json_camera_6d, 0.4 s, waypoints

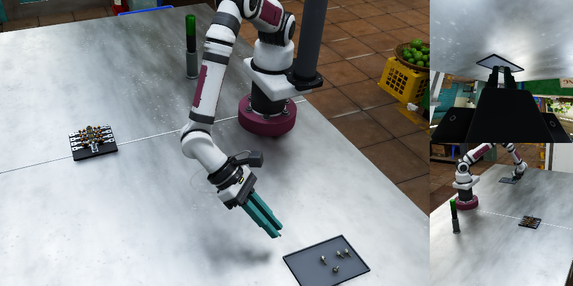R 121 175 847, 65 74 19, 44 -56 70, 11. Camera 728, 0 -77 -63
{"arm": {"position": [0.121, 0.175, 0.847], "rotation": [-0.621, 0.369, 0.691, 0.441, -0.565, 0.698], "gripper": 0.011}}

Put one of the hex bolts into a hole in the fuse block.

{"arm": {"position": [-0.005, 0.096, 0.920], "rotation": [-0.815, 0.076, 0.575, 0.434, -0.578, 0.691], "gripper": 0.000}}
